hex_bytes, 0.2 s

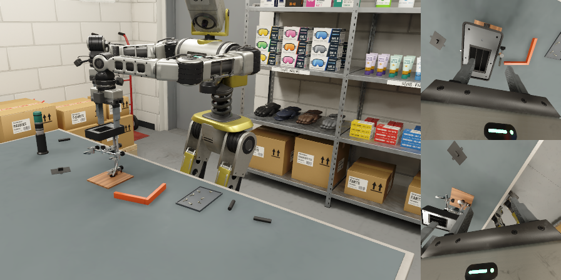R -438 322 1436, 0 100 0, -6 0 100, 84. L -349 364 1215, 0 100 -1, 84 -1 -54, 68. Base. Camera 595, 1 33 94, 100 -2 0

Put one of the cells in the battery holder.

8008008008008008003BF7F99EE83F80C8117B557B800800800
